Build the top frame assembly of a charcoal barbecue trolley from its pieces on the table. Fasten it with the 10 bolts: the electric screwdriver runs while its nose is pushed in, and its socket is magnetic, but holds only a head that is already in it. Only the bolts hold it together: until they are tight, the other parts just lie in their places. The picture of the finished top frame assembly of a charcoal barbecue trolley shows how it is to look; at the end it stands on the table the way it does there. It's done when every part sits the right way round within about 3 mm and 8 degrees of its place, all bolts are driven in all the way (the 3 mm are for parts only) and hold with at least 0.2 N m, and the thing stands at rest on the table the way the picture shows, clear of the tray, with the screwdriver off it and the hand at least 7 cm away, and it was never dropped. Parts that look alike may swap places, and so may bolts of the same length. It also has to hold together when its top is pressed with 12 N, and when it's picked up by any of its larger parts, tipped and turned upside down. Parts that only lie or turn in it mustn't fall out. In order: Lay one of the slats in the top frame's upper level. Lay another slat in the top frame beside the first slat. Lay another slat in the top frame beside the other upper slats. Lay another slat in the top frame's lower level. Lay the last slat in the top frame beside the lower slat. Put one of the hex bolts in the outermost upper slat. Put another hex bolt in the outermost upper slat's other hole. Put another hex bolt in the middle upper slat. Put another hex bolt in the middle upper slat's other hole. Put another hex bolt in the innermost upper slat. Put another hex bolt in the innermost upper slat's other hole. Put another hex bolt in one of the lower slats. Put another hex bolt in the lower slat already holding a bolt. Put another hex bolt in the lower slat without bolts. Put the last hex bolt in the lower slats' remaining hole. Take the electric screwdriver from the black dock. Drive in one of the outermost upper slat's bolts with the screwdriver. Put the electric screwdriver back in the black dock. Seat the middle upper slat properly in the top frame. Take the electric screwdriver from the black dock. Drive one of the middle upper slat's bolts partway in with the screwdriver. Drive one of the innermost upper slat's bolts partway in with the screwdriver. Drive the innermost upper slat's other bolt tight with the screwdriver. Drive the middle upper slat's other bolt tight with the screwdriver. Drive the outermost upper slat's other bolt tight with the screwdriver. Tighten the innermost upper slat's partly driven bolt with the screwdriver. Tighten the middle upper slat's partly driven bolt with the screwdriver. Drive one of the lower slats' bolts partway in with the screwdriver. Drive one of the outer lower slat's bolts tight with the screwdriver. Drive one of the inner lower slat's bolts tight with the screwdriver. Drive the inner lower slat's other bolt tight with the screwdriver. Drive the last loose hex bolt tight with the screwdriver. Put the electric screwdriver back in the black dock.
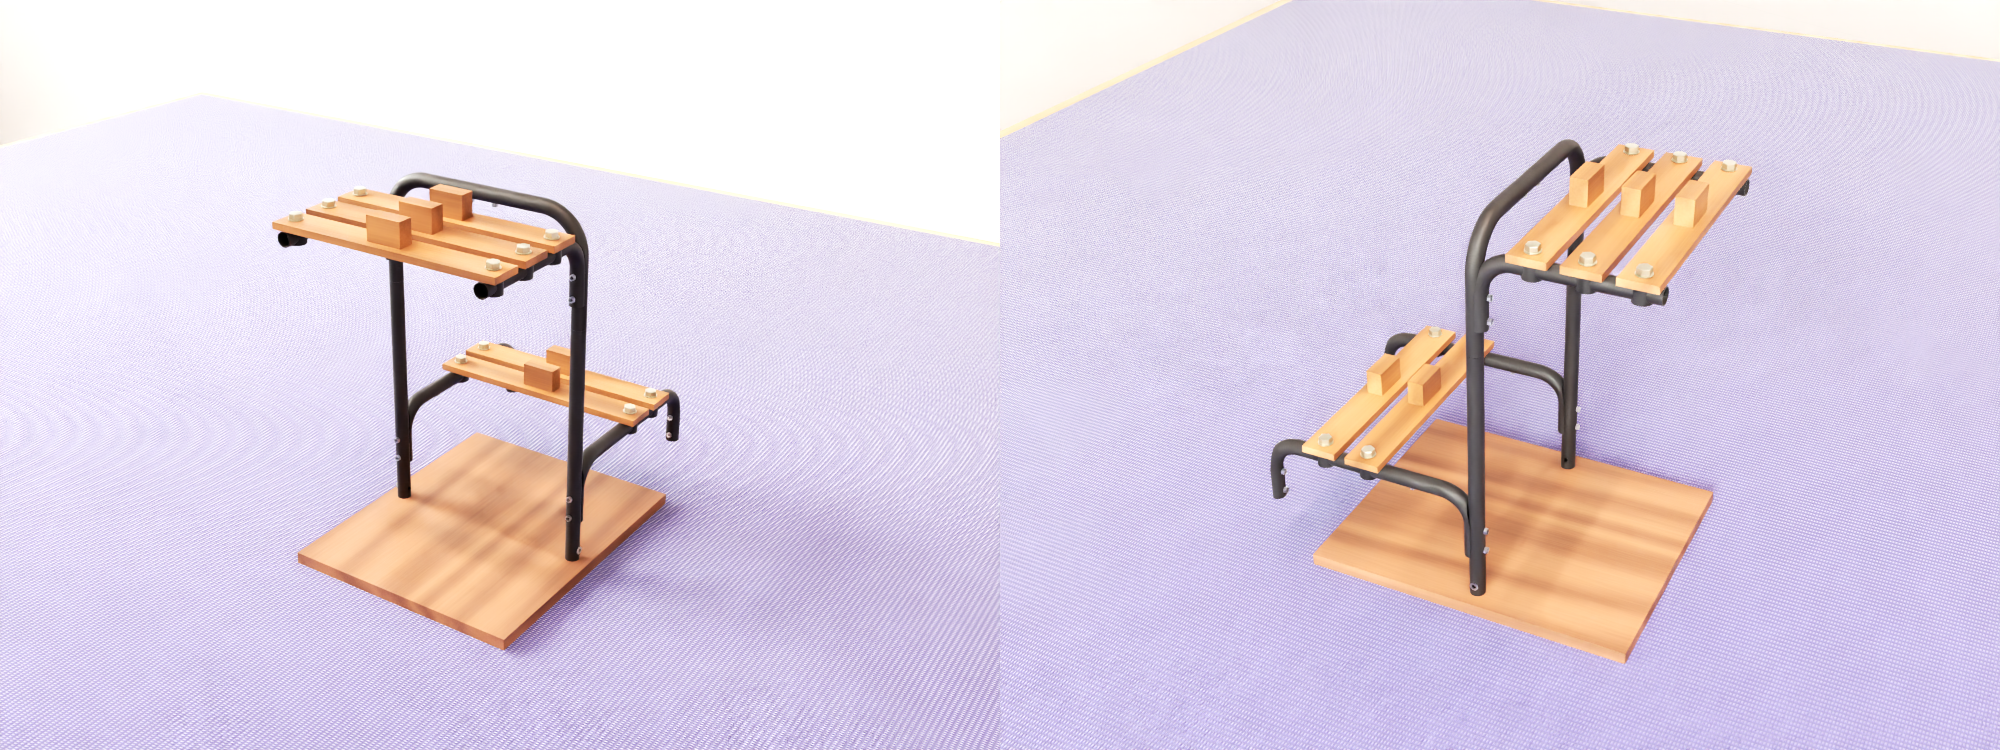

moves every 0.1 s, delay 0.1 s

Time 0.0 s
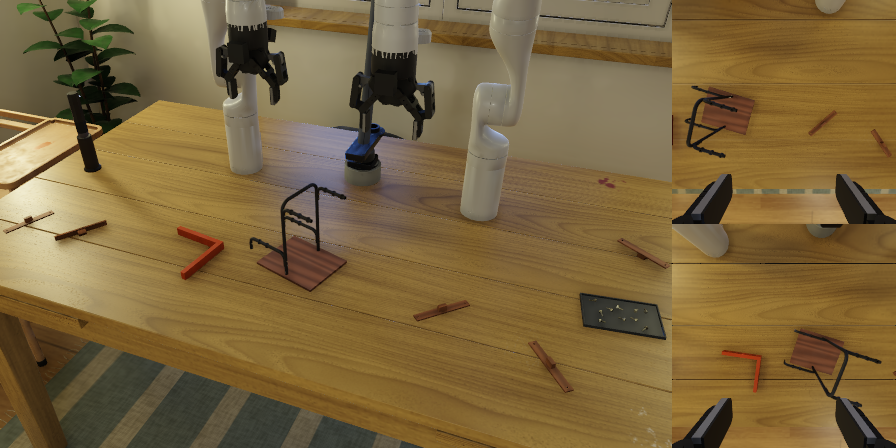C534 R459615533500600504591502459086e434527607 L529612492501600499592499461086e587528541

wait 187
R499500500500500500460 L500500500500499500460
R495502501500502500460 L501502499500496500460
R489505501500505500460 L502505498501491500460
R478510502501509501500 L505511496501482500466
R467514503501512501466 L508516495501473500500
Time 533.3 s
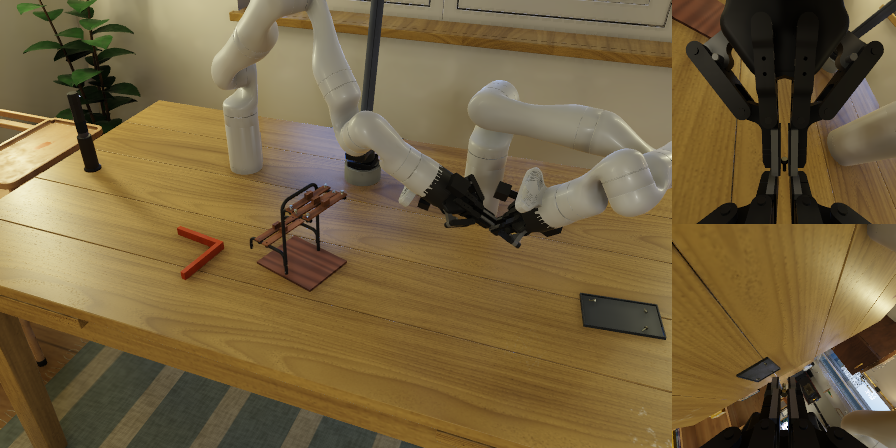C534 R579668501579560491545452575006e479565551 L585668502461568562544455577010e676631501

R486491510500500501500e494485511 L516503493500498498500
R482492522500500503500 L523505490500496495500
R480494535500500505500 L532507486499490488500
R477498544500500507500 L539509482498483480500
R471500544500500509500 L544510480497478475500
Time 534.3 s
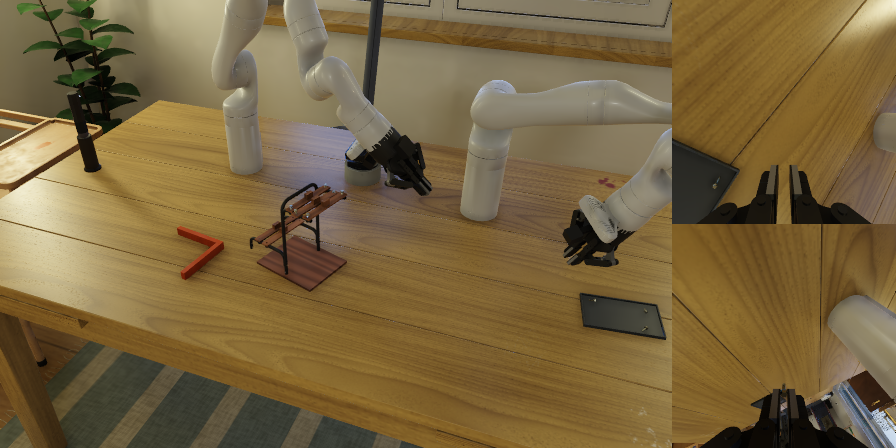C534 R549665528563576489556464575006e468542574 L618676487476589539471455584010e685609519

R446502516500500514500 L547511479490468481500
R447502515500500513500 L546510479489468483500
R447502515500500513500 L543510480489470485500
R447502516500500514500 L542511481488471488500e504492525
R447501516500500514500 L533513484489476491500
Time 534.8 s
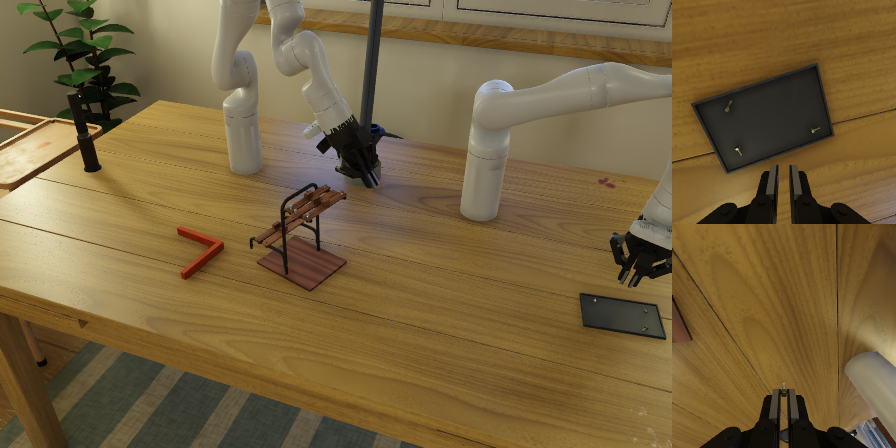C534 R518665537543590488563480575006e461533590 L644684473493599511415488551010e687598534

R446501515500501514500 L522517490492484494500
R445503508500501513500 L509519495495492497500
R445507496500500513500 L503517499
R448511485501500511500 L499511499
R454513477501500509500
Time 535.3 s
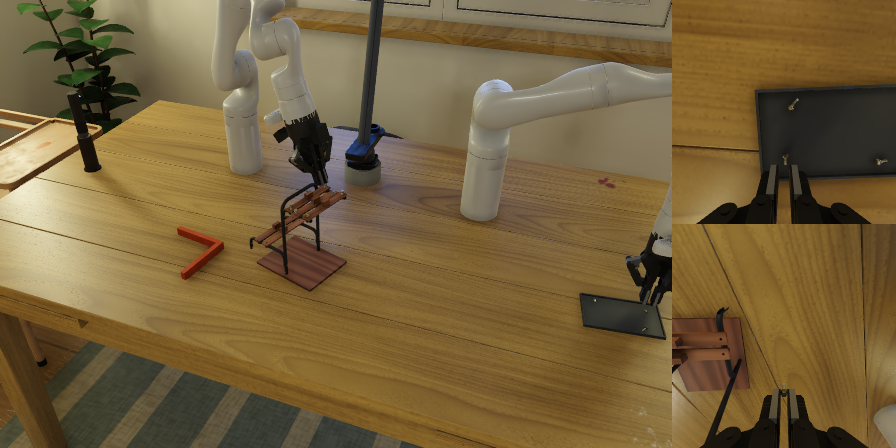C534 R490667541522597488566495575006e456529601 L652692469499600501405499532010e689600540

R465516476500501507500
R479518482500501505500
R490518490 L500500500
R498515494
R500511497
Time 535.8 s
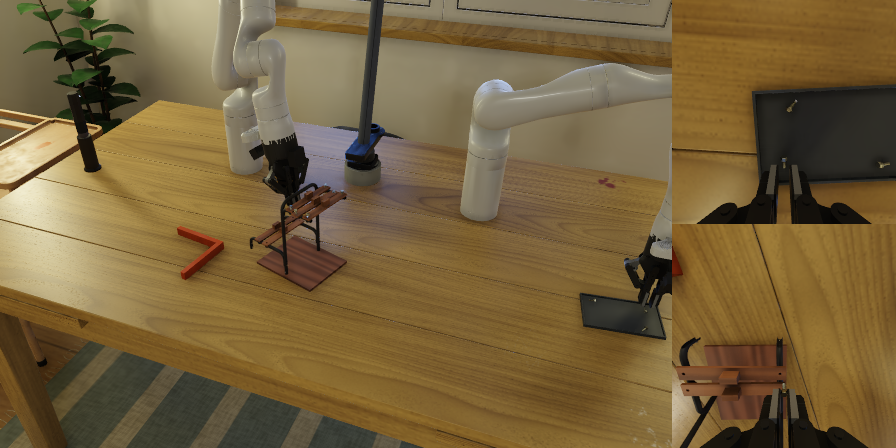C534 R477675532513598488567500574006e460533589 L652693469499600501405499533010e689600540

hold
R500501500
hold
hold
hold
hold
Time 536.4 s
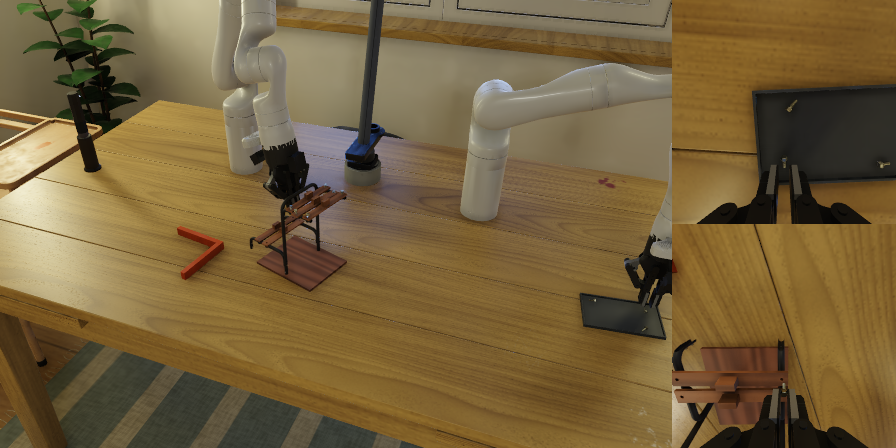C534 R477678531513598488567500574006e460535586 L652693469499600501405499533010e689601540

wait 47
R500501499 L499501500500499500500
R501503498 L499503499
R501504498 L499505499500499500500
R500504499 L500505499
R500503499 L500505500
R500502500 L500505500
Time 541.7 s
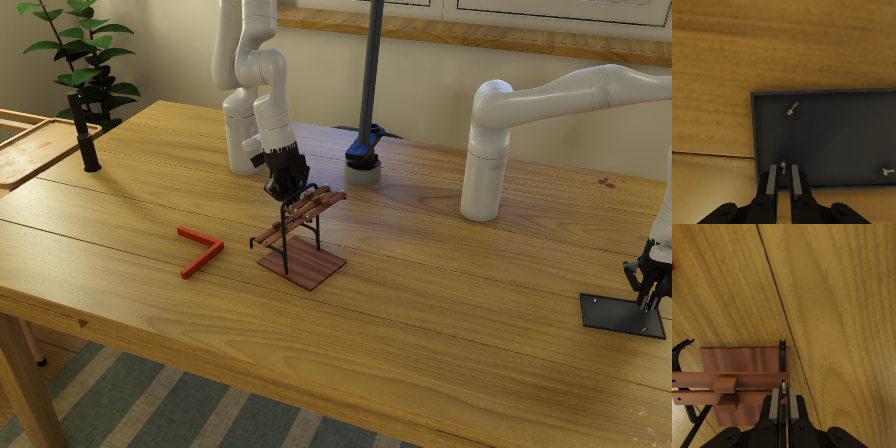C534 R477679531513598488567500574006e461535585 L652695469499600501405499531010e689601539

L500503500
hold
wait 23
L500500500500500500490
R500500500499500501500
R500500500498500502500
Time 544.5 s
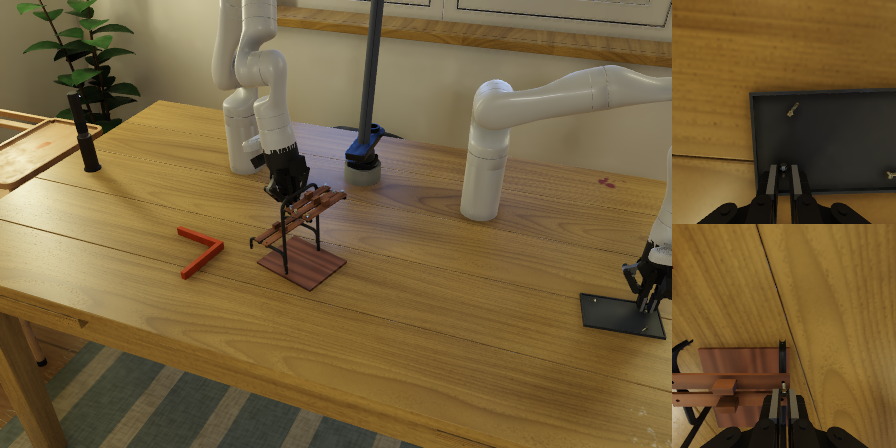C534 R477679531513598488567500574006e461535584 L652696469499600500405499531010e690602539

hold
hold
L499499499
L499498497
L499499496
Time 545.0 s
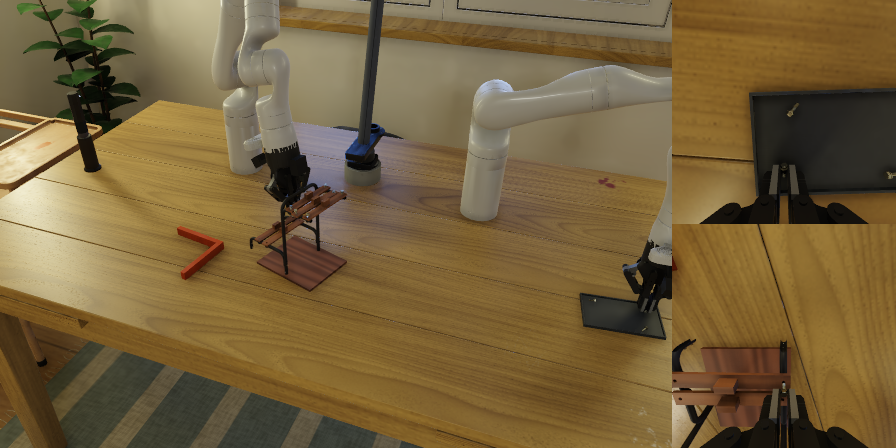C534 R477679531511598486567502574006e462535585 L652696469499600500405499531006e690602539

L499502498
hold
L499501500500500500514
L500501500500500500505
hold
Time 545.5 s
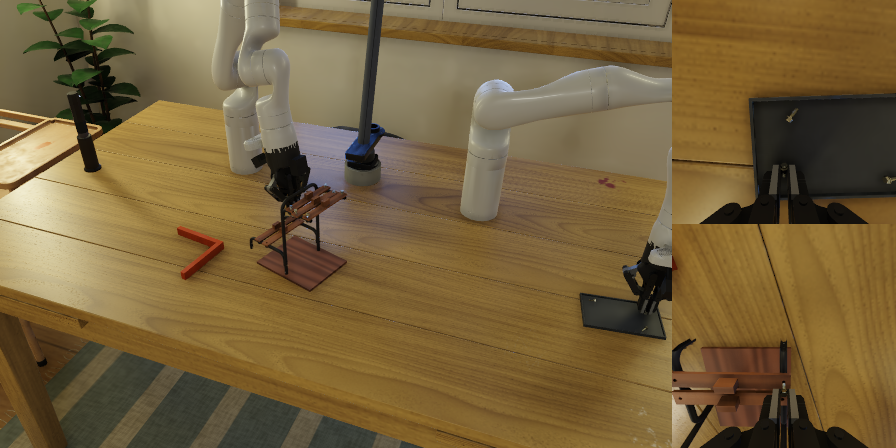C534 R477679531511598486567502574006e462535585 L651696468499600500405499531006e689602538

L500500500
hold
hold
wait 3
L500499501
L500498502
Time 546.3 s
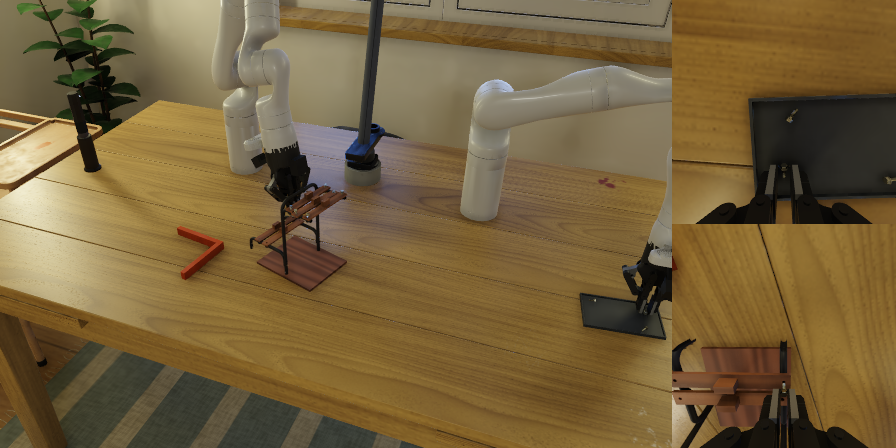C534 R477679531511598486567502574006e462535585 L651696468499600500405499531011e689602537

L501498504
L502499504
hold
hold
L500500500
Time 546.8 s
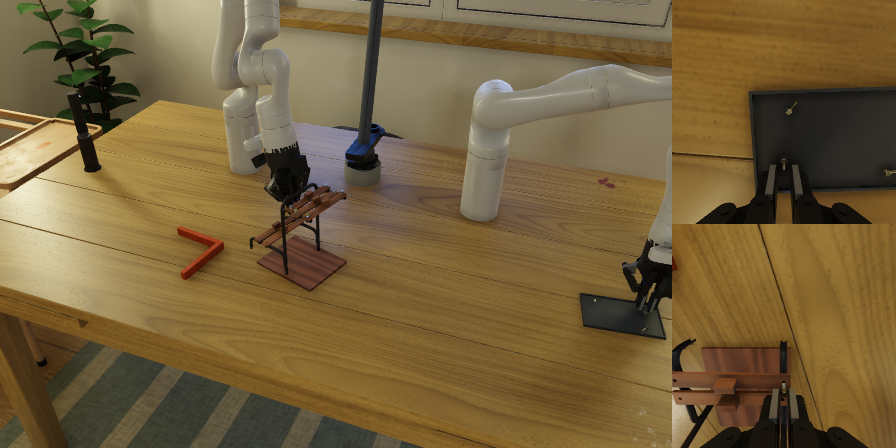C534 R477679531511598486567502574006e462535585 L652695469499600500405499531011e690602539

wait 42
R500501500
R500503500500500501500 L500501500500501500500
R499503500501500502500 L500502500500502500500
R500502500 L500503501
L500502500
L500502500
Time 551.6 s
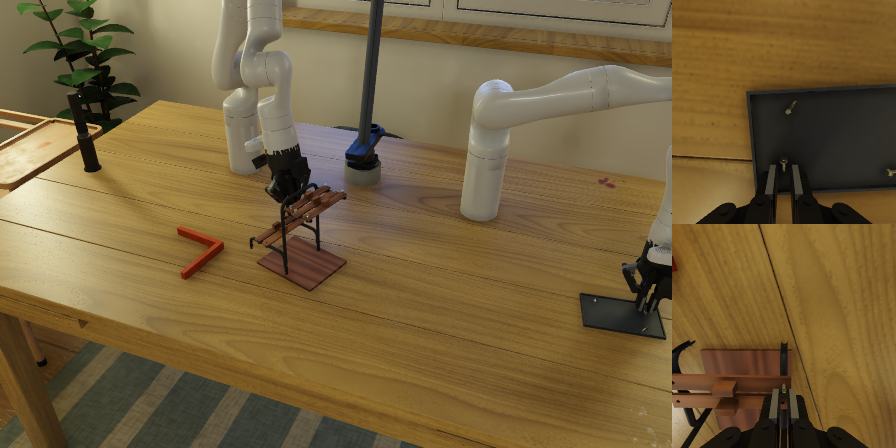C534 R477680531510599487567503574006e464536585 L652696469499600501406499533011e690602539

L500501500
hold
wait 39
L500501500500500500494
R499501500 L500501500500500500494
R499502500 L500501500500500500489
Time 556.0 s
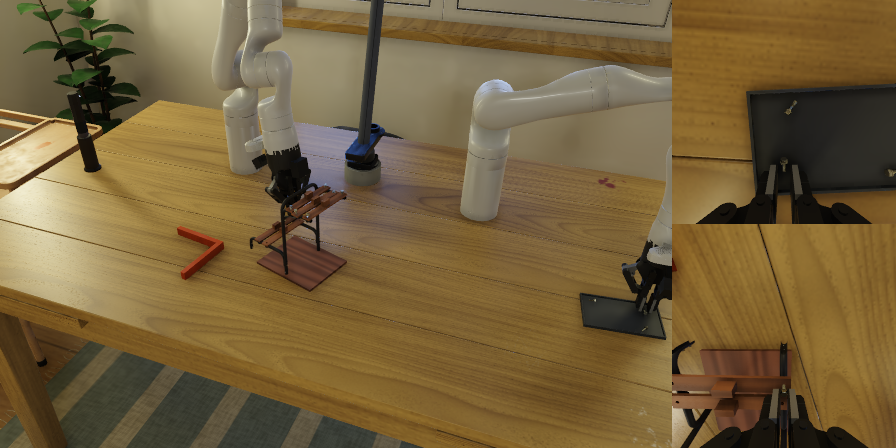C534 R477680531510599487567503574006e464536585 L652696469499600501406499533003e690602539

L500498500
hold
L500501500
hold
hold
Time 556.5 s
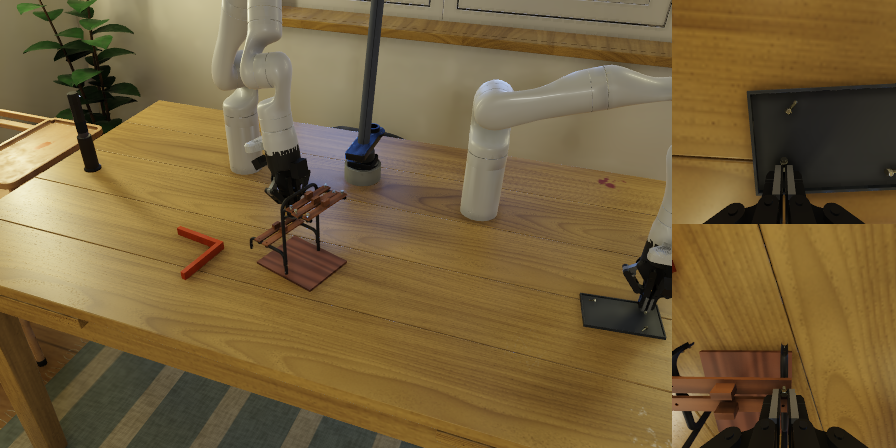C534 R477681531510599487567503574006e464536584 L652696469499600501406499533002e690602539

hold
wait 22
R500501500
R500502500501500501500
hold
hold
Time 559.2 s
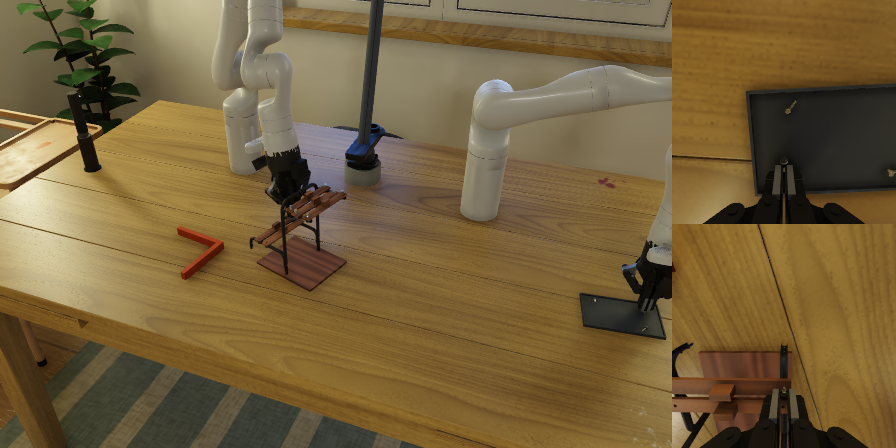C534 R477681531509599488567503574006e464536584 L652696469499600501406499533002e690602539

hold
hold
hold
hold
hold
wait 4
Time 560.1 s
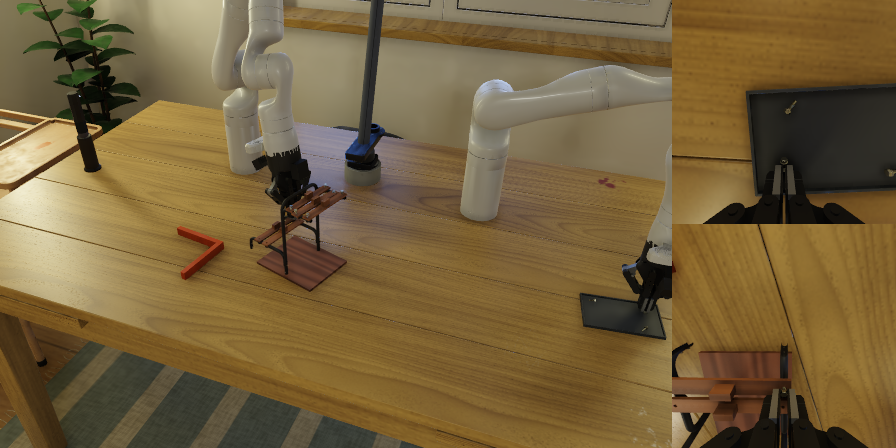C534 R477681531509599488567503574006e465537584 L652696469499600500406499533002e690602539

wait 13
R500500500500500500514
R500500500500500500508
hold
hold
hold
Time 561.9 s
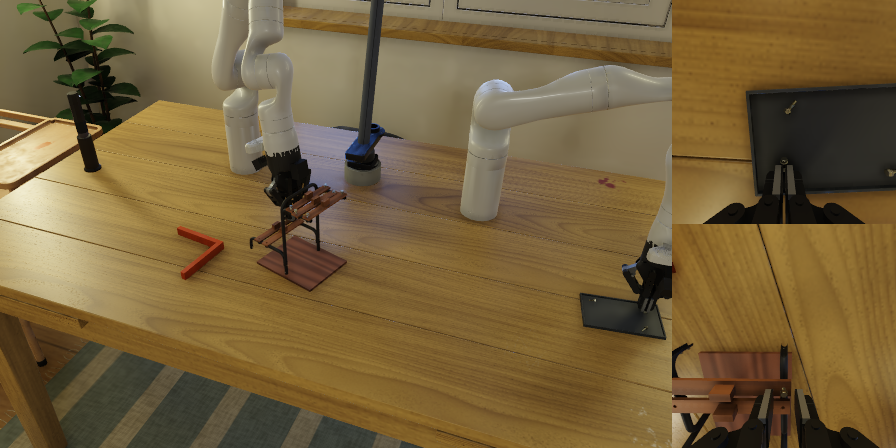C534 R477681531509599488567503574013e464537584 L652696469499600501406499533002e690602539

hold
hold
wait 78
R500499500 L500500500
R499494501 L500495500
R500486502 L499488500
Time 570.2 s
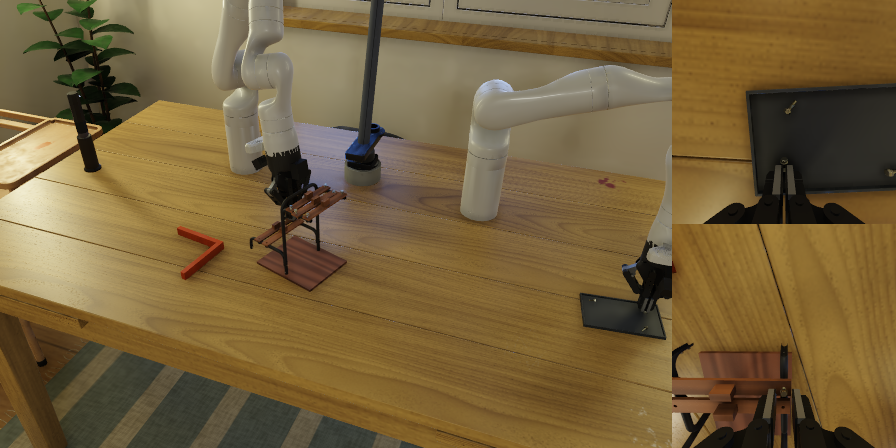C534 R477681531509599488567503574014e464537584 L652696469499600501406499533002e690602539

R505477504500500498500 L496479502501503500500
R514471506500500496500 L490476505503507502500e496490498
R528470508500500494500 L478478510506515505500
R540471509500500492504 L466482515510522508500
R546472510501499491500 L458486518511527510500
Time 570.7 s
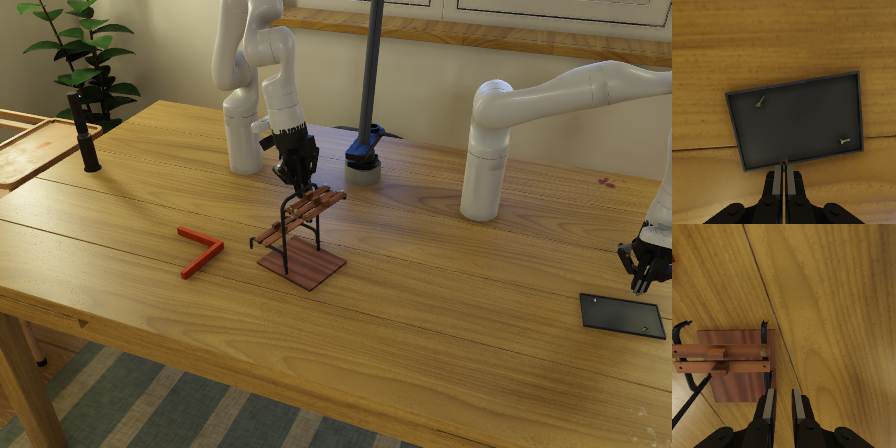C534 R485668534516598488567498574014e460532595 L645686473495600507412492547002e688598539

R548474509501499490500 L455489520511529513500
R550477506500500488500 L453491521510529515500
R552480503500500487500 L452489520510529516500e496521470
R553484497500499487500 L452489520509529517500
R554489492500499487500 L452489520508528519500
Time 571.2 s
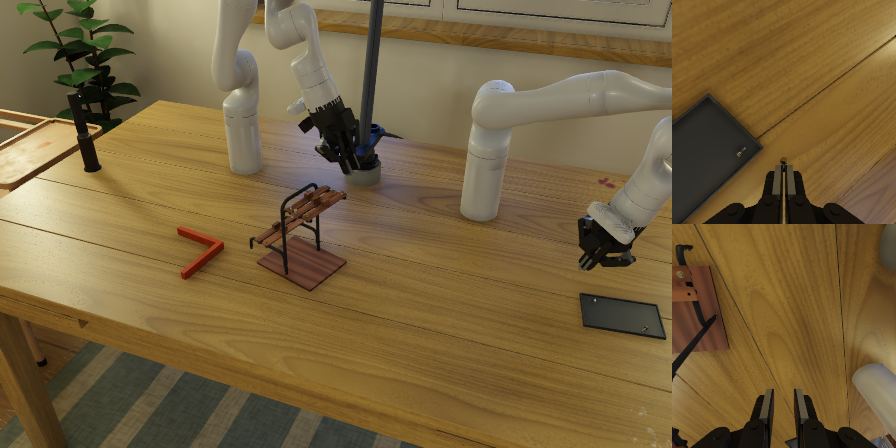C534 R512655537535593488565485575018e457529602 L621678485481594530452465580002e686602526

R553494486501500486500e515509479 L452489521507527521500
R553498482501500485500 L452489522506527522500
R551502478500500485500 L452489522506526523500
R550505474500500485500 L453489521505524523500
R546508469500500486500 L458491518504520522500
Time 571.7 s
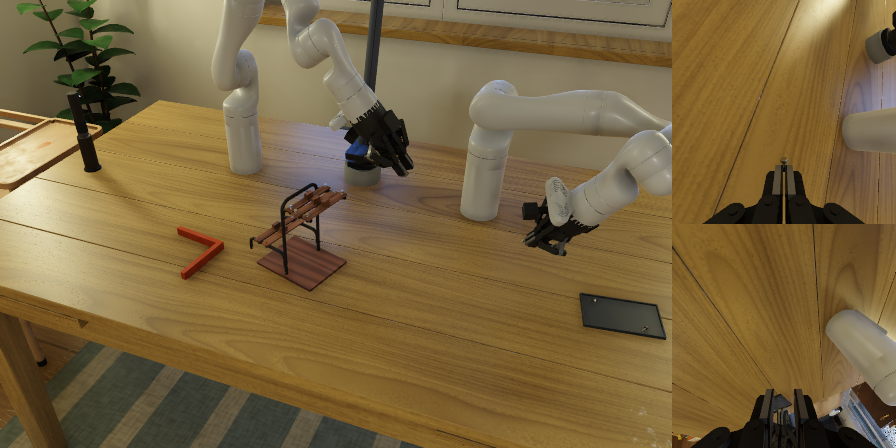C534 R541653529557581490558469575018e465534590 L598671496468579552512449585002e682616510

R543511465500500486500 L465493515503516520500e489536479
R539512461500500487500 L476495511502511515500
R535514460500500488500e515534455 L486497507501507509500
R533514461500500488500 L494499503
R530516466500500490500 L498499501
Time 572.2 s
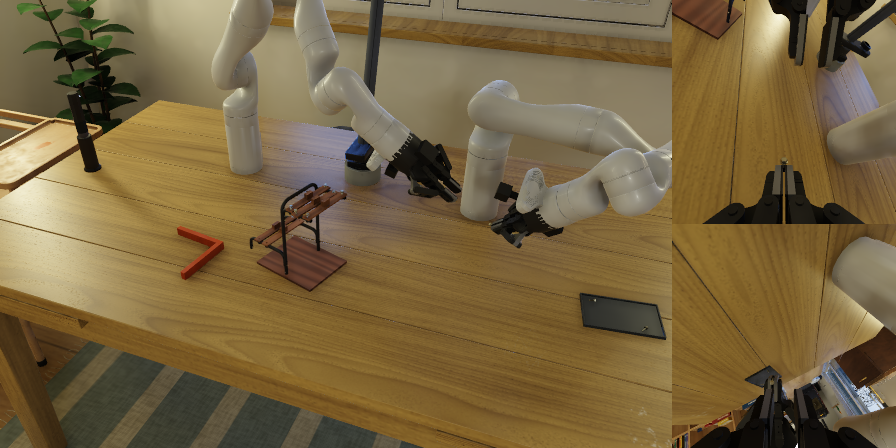C534 R561658512572568491550457575018e474549568 L585668502462568562543454578002e677631501

R526516475499500493500
R521514485499501496500 L500500500
R516513493500501498500
R511509496
R505506498
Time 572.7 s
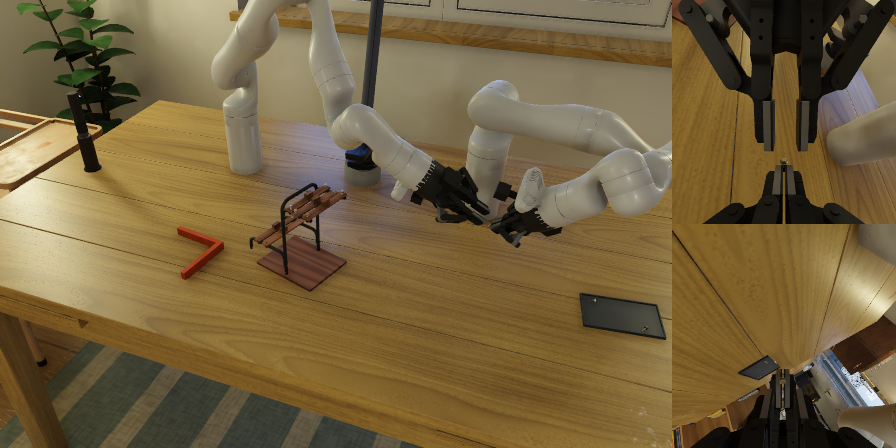C534 R575665502579560491545452575018e480562555 L585668502462568562544454577002e676631500

hold
hold
hold
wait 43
R503502500
R506504500
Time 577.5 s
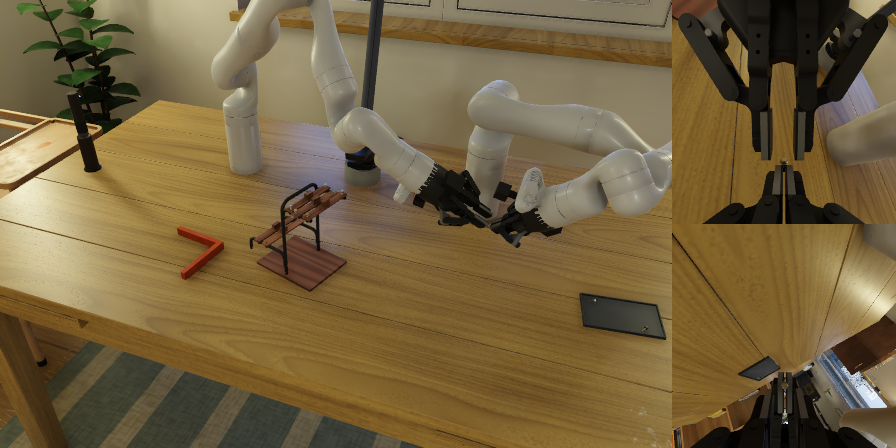C534 R576667501579560491545452575018e481563554 L585668502461568562544454577002e676631501

R507505500
R505503500
R503502499
hold
hold
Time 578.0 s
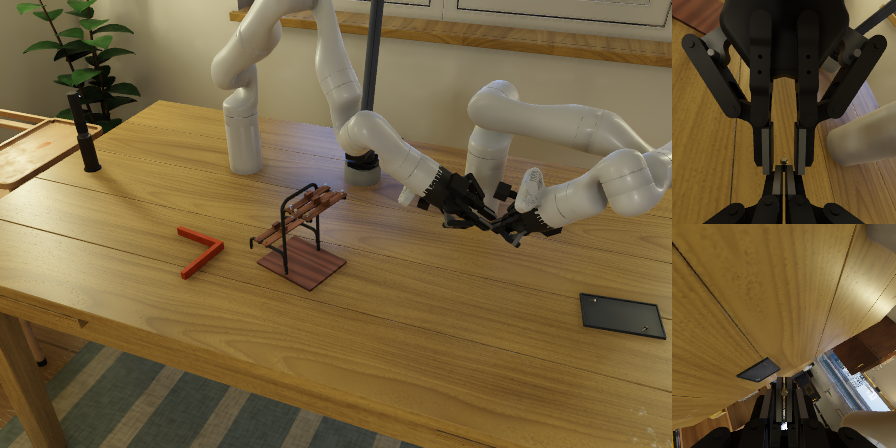C534 R579669501579560491545452575018e482565553 L585668502461568562544454577002e676631500

hold
hold
R500500500
hold
R500500500500500500482
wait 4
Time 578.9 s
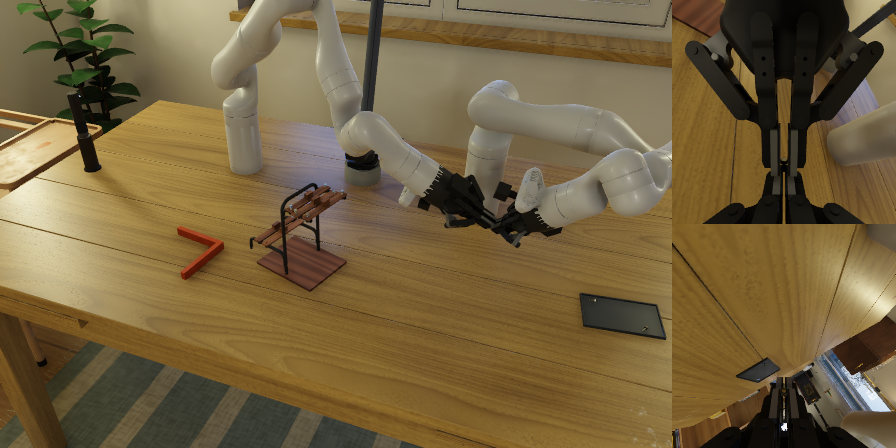C534 R579669501579560491545452575006e483565553 L585668502461568562544454577002e676631501

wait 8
L500500500500500500514
L500500500500500500504
hold
hold
hold
hold
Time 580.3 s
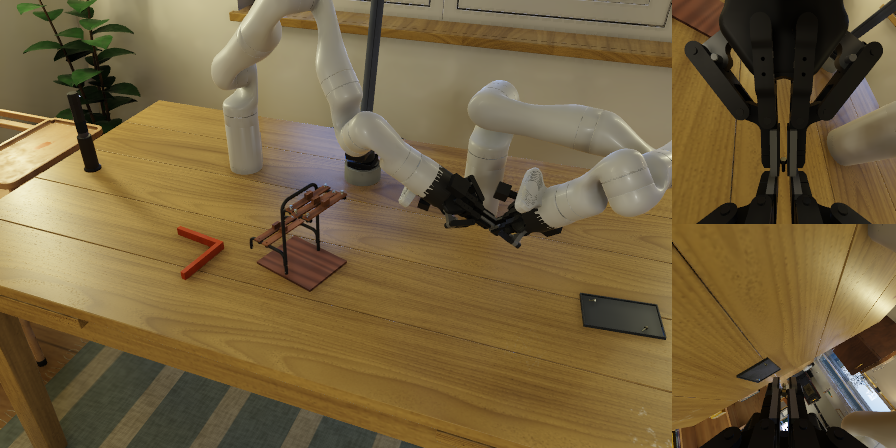C534 R579669501579560491545452575006e483565553 L585668502461568562544454577010e676631500

hold
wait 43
R496497501 L505501498
R490494503 L511501495
R482489507499500501500e492484510 L518503490502495495500
R476488516500500503500 L523504486503489489500
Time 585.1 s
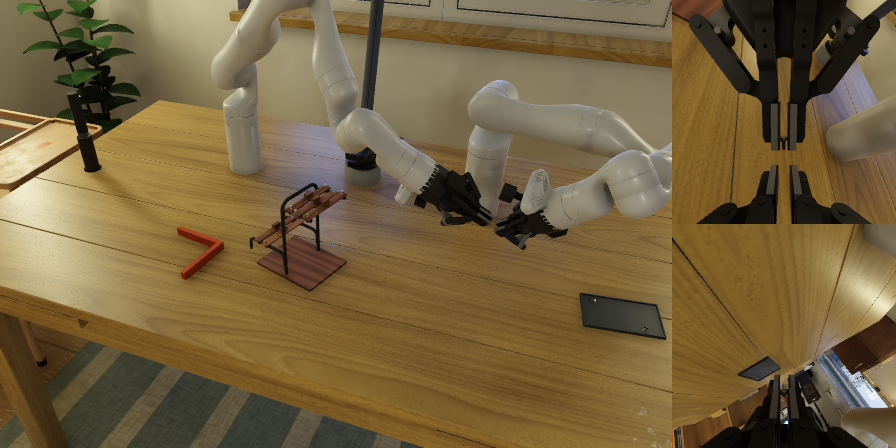C534 R576667502579560490546452575006e481564554 L588669501461568562543454577010e677631502

R472487527500500505500 L524505485505482482500
R469489535500500507500 L521505485507476476500
R468490539500500507500 L518505486507472474500
R467490540500500508500 L519505486506471474500
R465492538500500508500 L519505486506471475500
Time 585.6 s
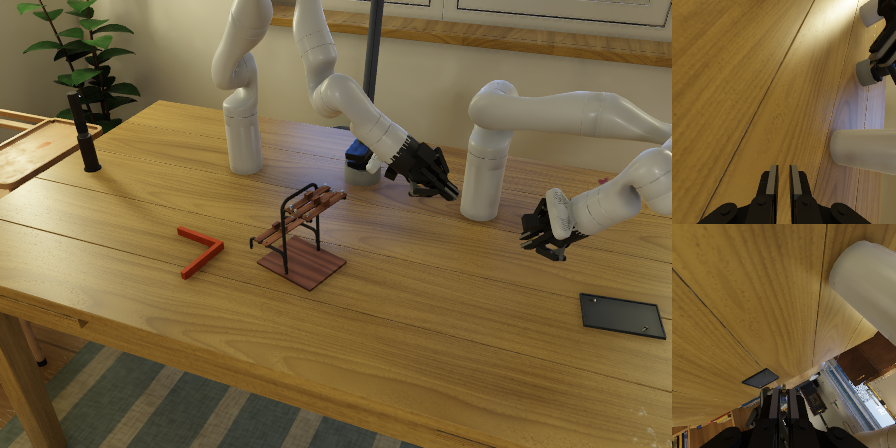C534 R560660518573568489550457575006e473549567 L598671493465576555489438578010e679617507

R464492535500500508500 L518504486505471477500e494458509
R462494531501500509500 L518504486504470478500
R461494528500500509500 L517504486504470479500
R458496524500499510500 L517505487504470480500
R456496520500500510500 L517504487503470481500
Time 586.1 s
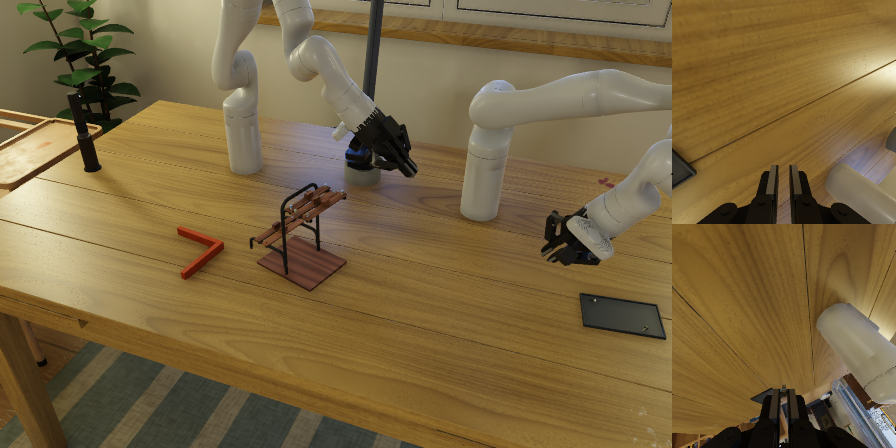C534 R541657534563576489556465575006e463536585 L605675484470583547433447551010e677596511

R454498514500500511500 L518504487503470481500
R454500510501500511500 L517504487502470482500
R454501506501500510500 L516504487502470484500
R454502501500500510500 L516503487501470484500
R453504498500500510500 L517504487501470484500
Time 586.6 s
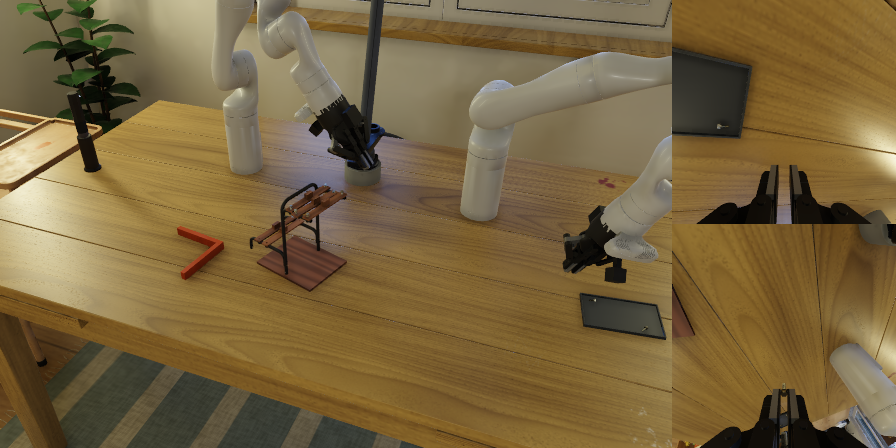C534 R515655541548587489562476575006e453529599 L616678475476590536403476494010e671582515

R454506494500500510500 L516504488500470486500
R456508491500500510500 L516505488500469487500
R458509486500501509500 L516504488500469487500
R460510481500501508500 L515504487499470488500
R462513478500500508500e510505483 L516503488499470488500
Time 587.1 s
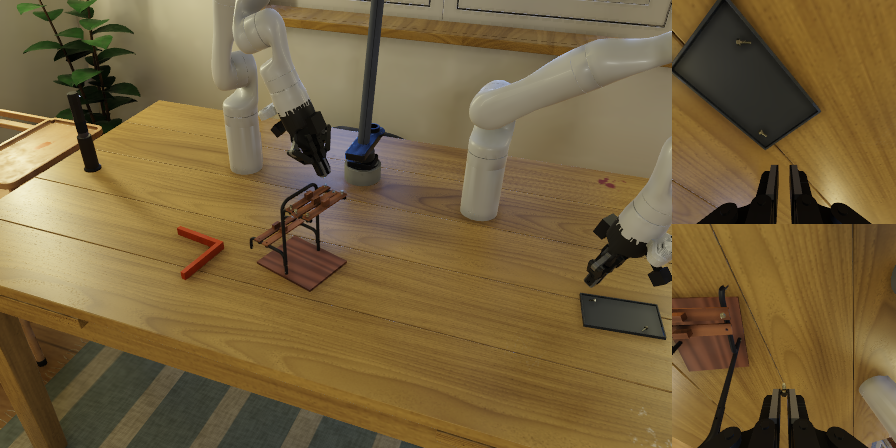C534 R492659537533594488565487575006e450528602 L626681467482595525420501441010e665571516

R464514475500500508500 L515503488499470489500
R467514475500500507500 L514503488498470490500
R468514473500501506500 L515504488498470491500
R469514473500501506500 L515504488497469492500
R470514473500500506500 L515503488497469492500
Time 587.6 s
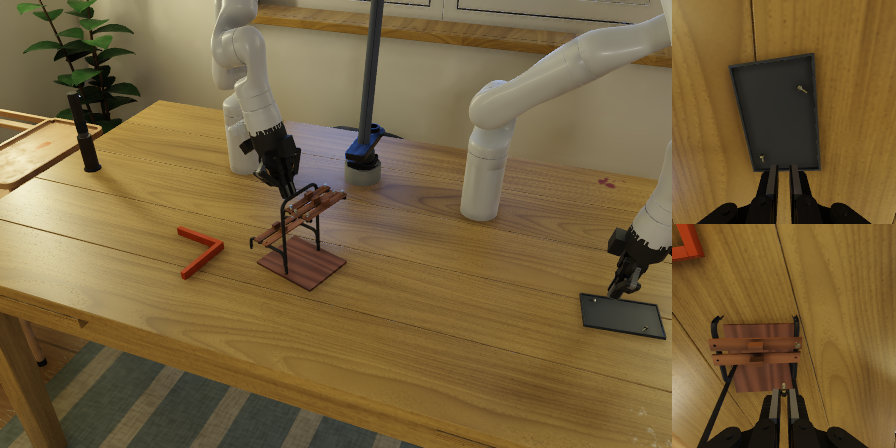C534 R473666523521597488566495575006e454532590 L636683461489598514466510407010e658564516

R472514475500500506500 L515503489497470493500
R474514478499500505500 L515503488496470493500
R480514482499500504500 L516503488496469494500
R488515487499501503500 L514504488496469495500e485490496
R495515492 L515506489496471495500
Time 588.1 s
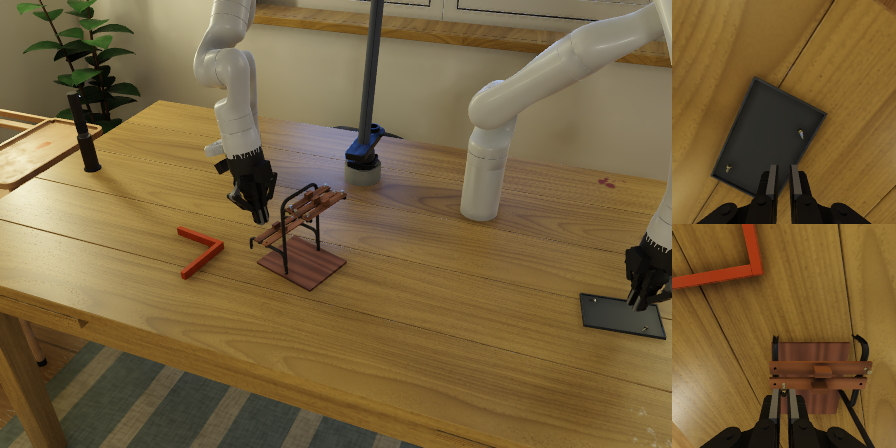C534 R461672512513598488566500575006e456538577 L645685456495600505518506402010e652559516

R499514496500500501500 L511512492496478496500
R500511498 L507518495497486498500
R501506500 L503518498499493499500
L500513499
L500507500
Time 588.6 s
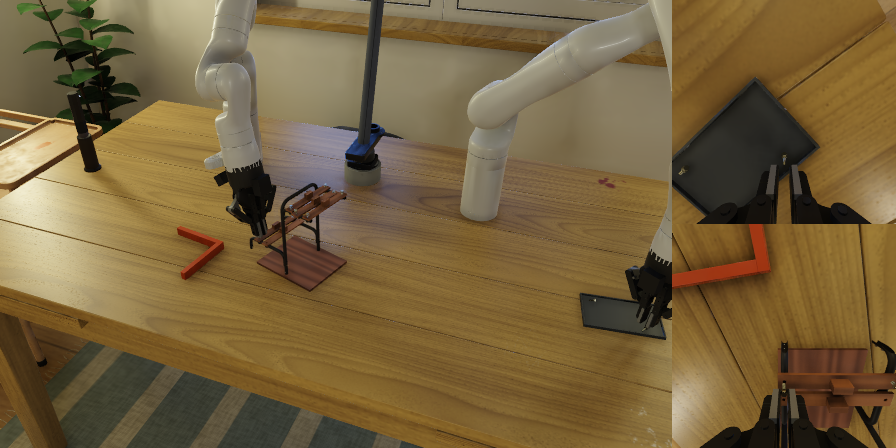C534 R460679510512599488567501575006e458541571 L650692453500600499552499415010e649559511

hold
hold
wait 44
R500501500 L502500501
R500501500499500499500 L505501503
R500502500 L508502505500501500500
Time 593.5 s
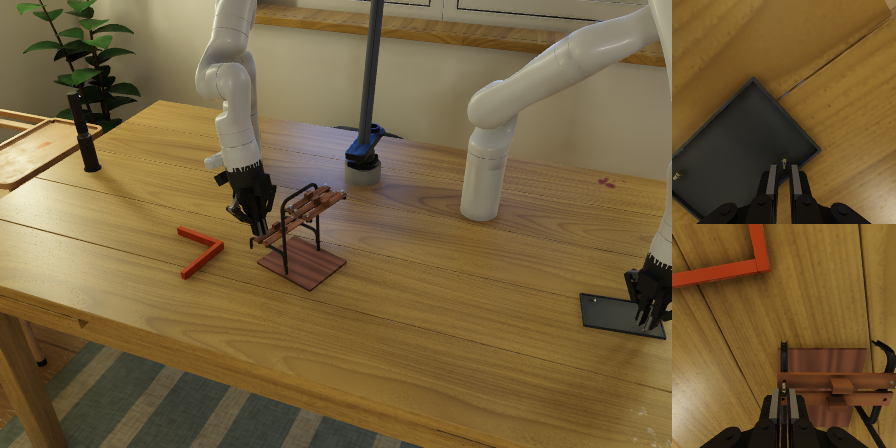C534 R460679510512599488567502575006e458541571 L651693454500600499552499414010e649560511

L508502505
L505503504
R500500500 L502505501
L501506501
L500505500
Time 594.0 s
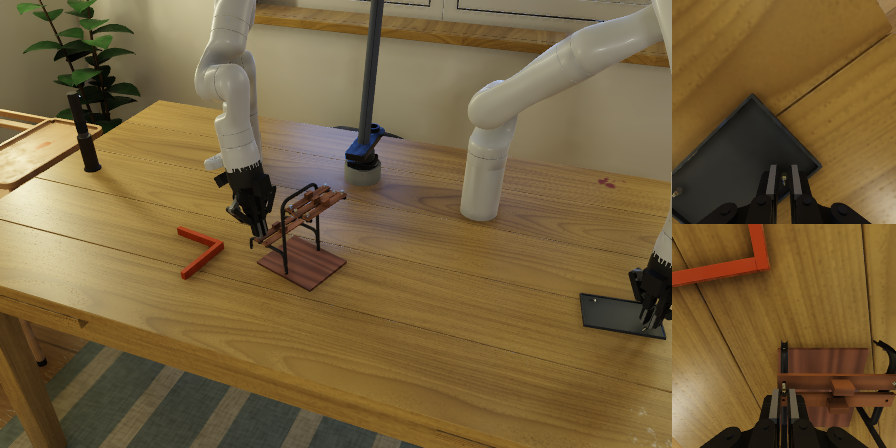C534 R460679510513598487567502575006e457541571 L654695456500600499551499414010e651560512

L499503500
hold
L500500500
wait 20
L500500500500500500490
R500502500
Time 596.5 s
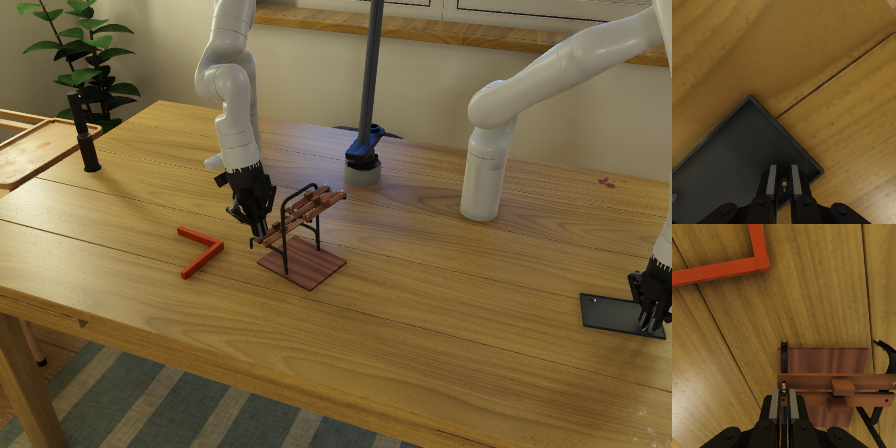C534 R460679510513598487567502575006e457541571 L654696456500600499551499414010e652561511

R500504500501500500500
hold
hold
L502499504
L503498509
